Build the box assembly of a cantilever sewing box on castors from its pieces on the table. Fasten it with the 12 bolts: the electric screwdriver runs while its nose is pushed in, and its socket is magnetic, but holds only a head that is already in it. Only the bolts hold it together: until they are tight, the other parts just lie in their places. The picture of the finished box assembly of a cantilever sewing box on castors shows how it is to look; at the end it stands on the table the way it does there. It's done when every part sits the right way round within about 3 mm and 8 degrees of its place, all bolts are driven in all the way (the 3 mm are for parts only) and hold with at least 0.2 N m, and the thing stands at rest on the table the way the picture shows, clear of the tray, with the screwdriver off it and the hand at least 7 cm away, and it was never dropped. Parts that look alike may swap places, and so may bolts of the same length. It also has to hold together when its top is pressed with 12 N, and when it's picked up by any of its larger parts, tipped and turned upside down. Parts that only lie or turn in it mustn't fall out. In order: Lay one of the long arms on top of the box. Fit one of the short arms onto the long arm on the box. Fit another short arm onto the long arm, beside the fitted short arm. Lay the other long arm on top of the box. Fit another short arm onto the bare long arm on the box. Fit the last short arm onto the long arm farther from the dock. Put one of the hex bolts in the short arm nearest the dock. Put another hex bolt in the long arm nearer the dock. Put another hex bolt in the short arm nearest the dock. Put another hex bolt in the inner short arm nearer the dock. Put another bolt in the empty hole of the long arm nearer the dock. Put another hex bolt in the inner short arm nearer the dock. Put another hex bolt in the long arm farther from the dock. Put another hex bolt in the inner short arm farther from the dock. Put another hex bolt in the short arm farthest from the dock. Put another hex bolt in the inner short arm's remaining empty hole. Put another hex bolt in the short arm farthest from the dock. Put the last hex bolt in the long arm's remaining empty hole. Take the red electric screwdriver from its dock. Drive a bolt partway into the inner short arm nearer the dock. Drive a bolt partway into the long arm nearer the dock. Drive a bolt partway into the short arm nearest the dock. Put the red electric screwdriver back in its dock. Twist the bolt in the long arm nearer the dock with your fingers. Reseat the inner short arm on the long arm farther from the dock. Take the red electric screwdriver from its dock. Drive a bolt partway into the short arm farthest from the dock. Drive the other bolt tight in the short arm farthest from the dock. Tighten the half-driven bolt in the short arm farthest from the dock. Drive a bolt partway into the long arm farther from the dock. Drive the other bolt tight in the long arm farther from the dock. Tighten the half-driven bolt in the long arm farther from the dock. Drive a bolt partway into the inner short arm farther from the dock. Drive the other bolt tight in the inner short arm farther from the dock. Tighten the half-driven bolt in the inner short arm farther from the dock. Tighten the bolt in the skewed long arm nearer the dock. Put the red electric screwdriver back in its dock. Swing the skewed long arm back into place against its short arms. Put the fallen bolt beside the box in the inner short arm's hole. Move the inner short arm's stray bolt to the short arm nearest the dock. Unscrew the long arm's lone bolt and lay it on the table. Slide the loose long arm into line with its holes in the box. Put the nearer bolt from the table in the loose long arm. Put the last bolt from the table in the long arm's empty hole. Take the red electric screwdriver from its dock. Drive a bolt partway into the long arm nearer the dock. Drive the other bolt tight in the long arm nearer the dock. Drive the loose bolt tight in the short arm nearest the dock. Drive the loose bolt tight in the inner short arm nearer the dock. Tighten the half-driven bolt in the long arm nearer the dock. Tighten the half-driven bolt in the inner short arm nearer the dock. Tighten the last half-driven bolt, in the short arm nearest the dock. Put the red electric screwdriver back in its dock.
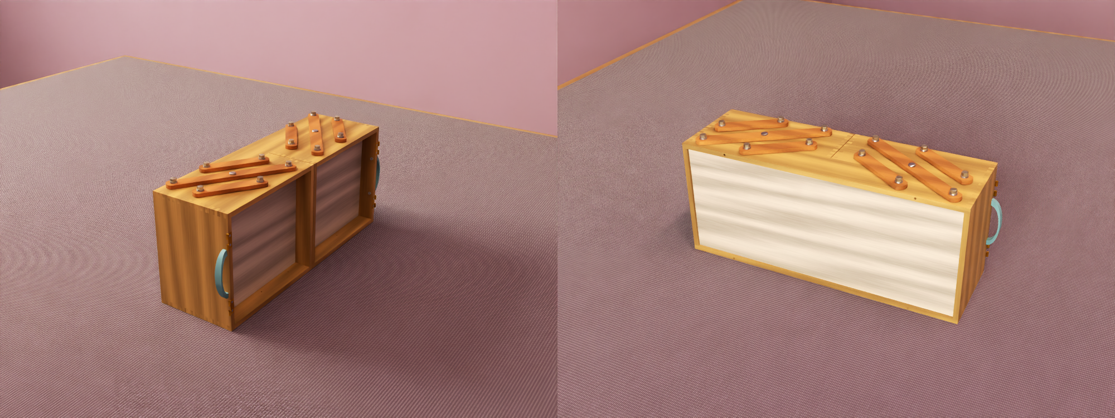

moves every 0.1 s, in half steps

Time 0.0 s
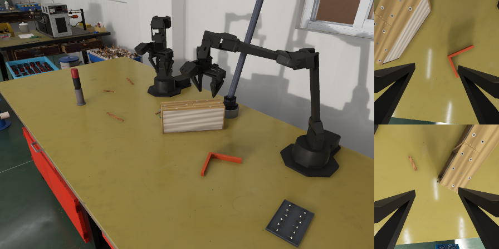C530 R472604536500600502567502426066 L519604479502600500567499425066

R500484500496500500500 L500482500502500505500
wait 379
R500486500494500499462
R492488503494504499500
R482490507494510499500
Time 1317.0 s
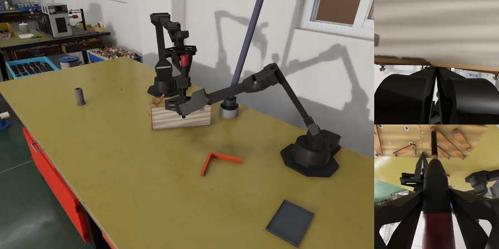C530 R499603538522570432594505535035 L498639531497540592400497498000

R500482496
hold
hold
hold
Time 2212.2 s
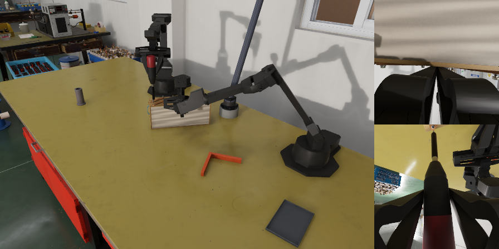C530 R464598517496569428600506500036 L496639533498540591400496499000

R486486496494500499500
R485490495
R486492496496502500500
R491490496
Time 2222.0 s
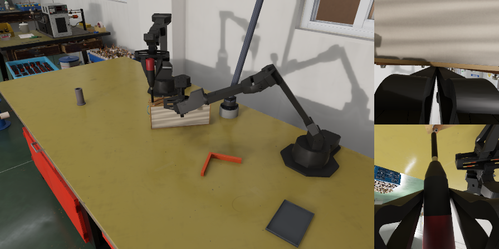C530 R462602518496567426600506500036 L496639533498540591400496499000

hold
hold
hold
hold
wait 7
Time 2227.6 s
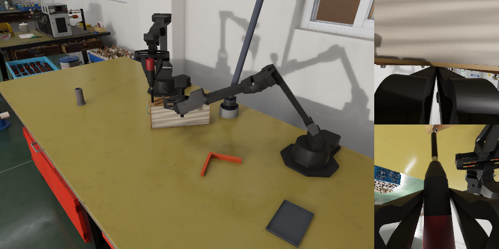C530 R462602518496567426600506500036 L496639533498540591400496499000

hold
R500462500
R501454498488500501500
R502450495
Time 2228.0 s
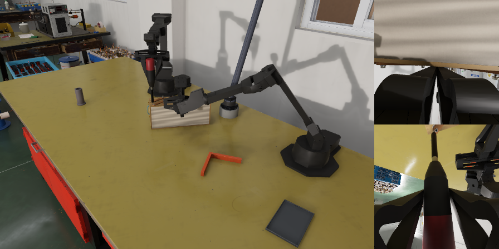C530 R462602518496567426600506500036 L496639533498540591400496499000

R506446492489500500500
R510444487492500499500
R515444485494498499500
R515454485496498500500
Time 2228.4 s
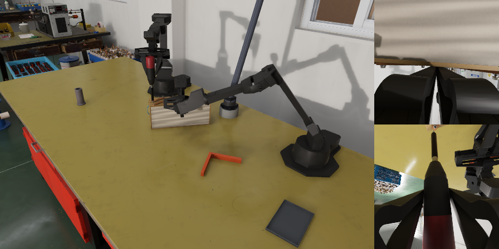C530 R463599517496568427600506500036 L496639533498540591400496499000

R515462487
R510466487
hold
hold
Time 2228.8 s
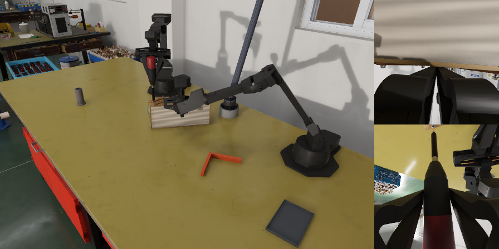C530 R464599516496569428600506500036 L496639533498540591400496499000

hold
hold
hold
hold
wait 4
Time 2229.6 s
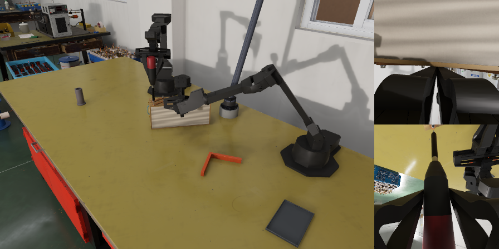C530 R464599516496569428600506500036 L496639533498540591400496499000

hold
hold
hold
hold
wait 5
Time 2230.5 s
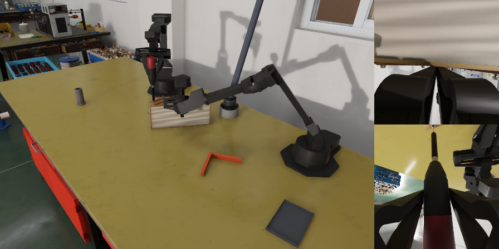C530 R464599516496569428600506500036 L496639533498540591400496499000

hold
hold
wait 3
R505464494492500499500
hold
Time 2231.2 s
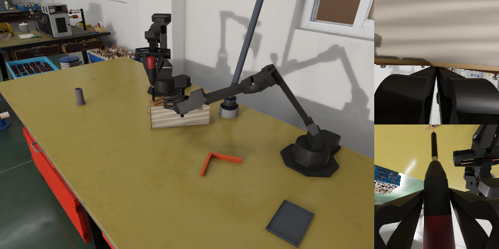C530 R464599516496569428600506500036 L496639533498540591400496499000

hold
hold
hold
hold
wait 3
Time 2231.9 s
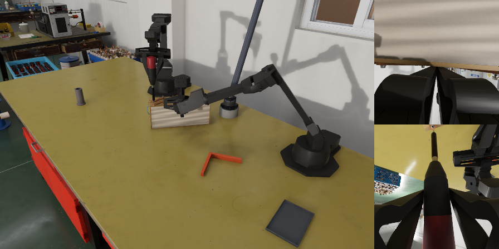C530 R464599516496570428600506500036 L496639533498540591400496499000

hold
hold
hold
hold
hold
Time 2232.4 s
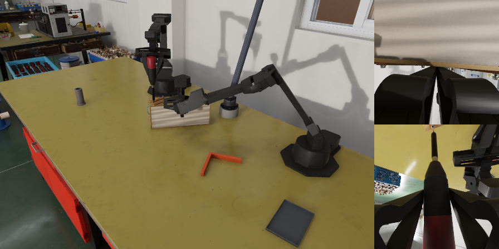C530 R464599516496570428600506500036 L496639533498540591400496499000

hold
hold
hold
hold
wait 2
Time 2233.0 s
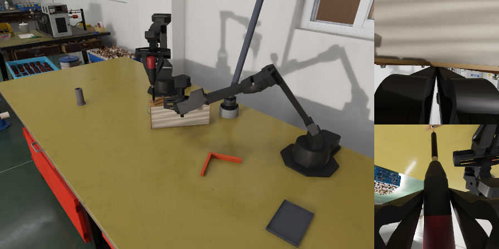C530 R464599516496570428600506500036 L496639533498540591400496499000

hold
hold
hold
hold
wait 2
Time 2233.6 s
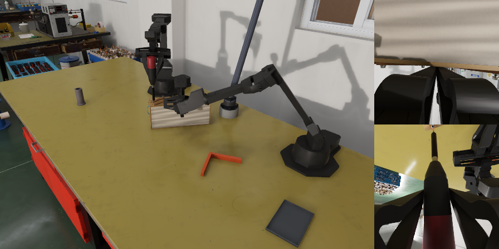C530 R464599516496570428600506500036 L496639533498540591400496499000

hold
hold
hold
hold
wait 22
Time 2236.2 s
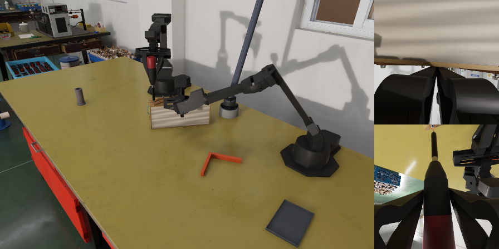C530 R464599516496569428600506500036 L496639533498540591400496499000

hold
hold
hold
hold
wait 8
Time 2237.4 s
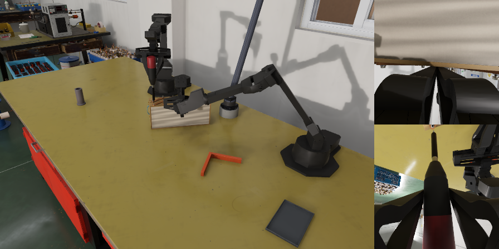C530 R464599516496569428600506500036 L496639533498540591400496499000

hold
hold
hold
hold
hold
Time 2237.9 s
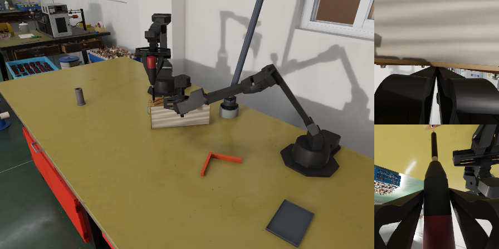C530 R464599516496569428600506500036 L496639533498540591400496499000

hold
hold
hold
hold
hold
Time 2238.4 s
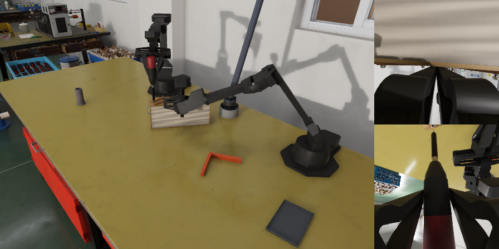C530 R464599516496569428600506500036 L496639533498540591400496499000

hold
hold
hold
hold
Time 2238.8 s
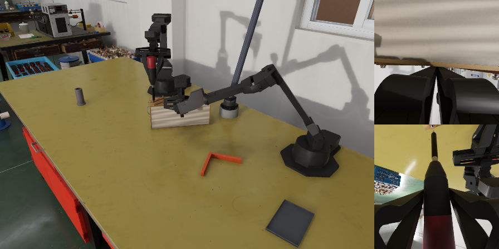C530 R464599516496569428600506500036 L496639533498540591400496499000

hold
hold
hold
hold
hold
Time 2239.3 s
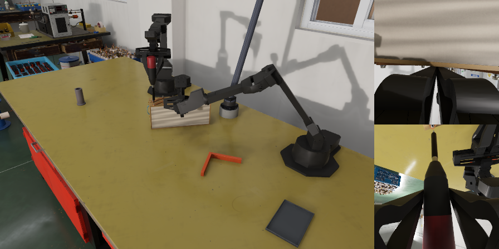C530 R464599516496569428600506500036 L496639533498540591400496499000

hold
hold
hold
hold
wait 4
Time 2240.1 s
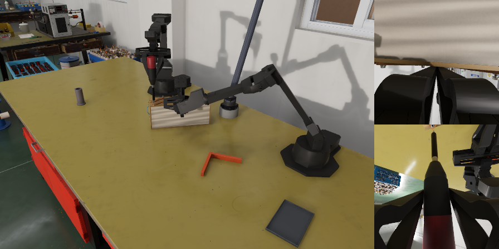C530 R464599516496569428600506500036 L496639533498540591400496499000

hold
R498466504489500500500
R495464511
R494466513
R492464512
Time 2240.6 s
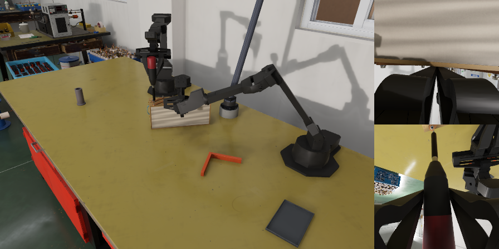C530 R464599517497570428600505501036 L496639533498540591400496499000

R492464508
R491466505
R494468504
R494468504
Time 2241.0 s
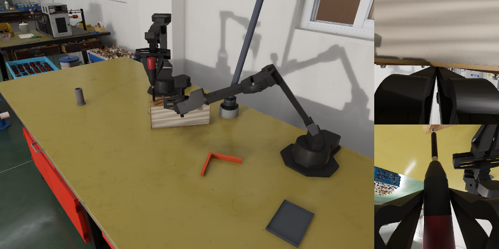C530 R464600517497570428600505501036 L496639533498540591400496499000

R495468502
R495468502
hold
R495466502
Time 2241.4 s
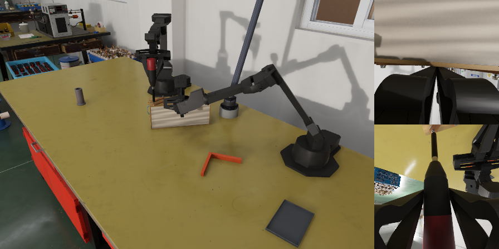C530 R464601517497570428600505501036 L496639533498540591400496499000

R495466502
hold
hold
R497466503
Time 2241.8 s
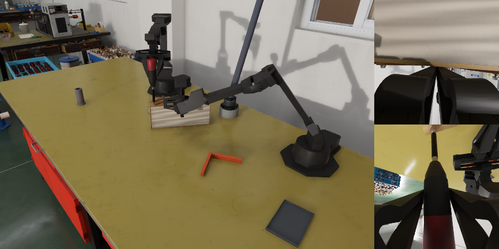C530 R464601517497569428600505501036 L496639533498540591400496499000

hold
hold
hold
hold
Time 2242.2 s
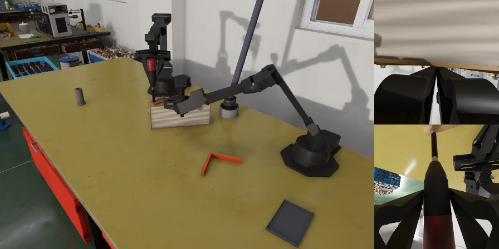C530 R464602518497569428600506501036 L496639533498540591400496499000

hold
hold
hold
hold
hold
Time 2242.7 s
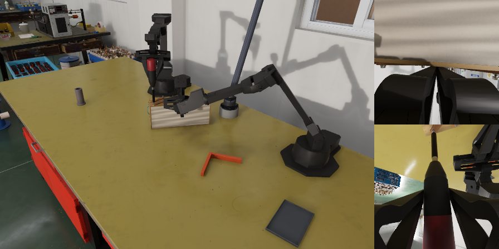C530 R464602518497569428600506501036 L496639533498540591400496499000

hold
hold
hold
hold
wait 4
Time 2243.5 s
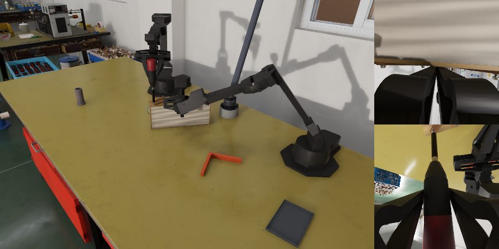C530 R464602518497569428600506501036 L496639533498540591400496499000

hold
hold
hold
hold
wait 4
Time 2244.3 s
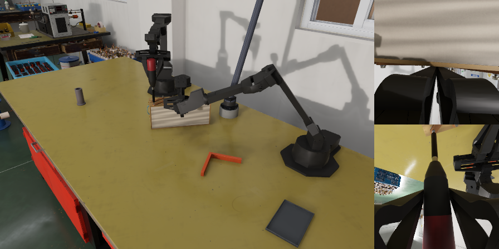C530 R464602518497569428600506501036 L496639533498540591400496499000

hold
hold
hold
hold
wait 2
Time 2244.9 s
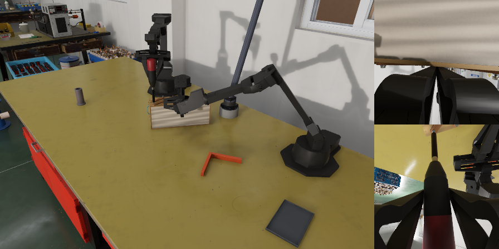C530 R464602518497569428600506501036 L496639533498540591400496499000

hold
hold
hold
hold
hold
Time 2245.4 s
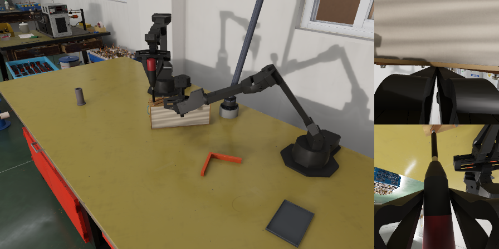C530 R464602518496569428600506501036 L496639533498540591400496499000

R497464503
hold
hold
R495464502
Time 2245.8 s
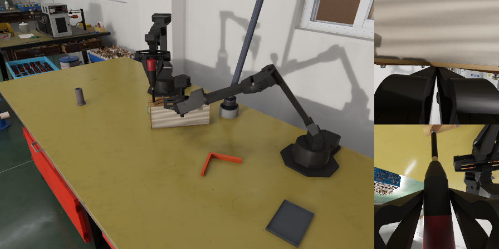C530 R464602518496569428600506501036 L496639533498540591400496499000

R494464504
hold
R492462503
R492462503
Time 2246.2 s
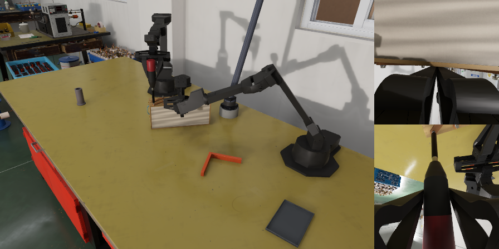C530 R463603518497570428600505501036 L496639533498540591400496499000

hold
R492464503
R494466504
R493470501
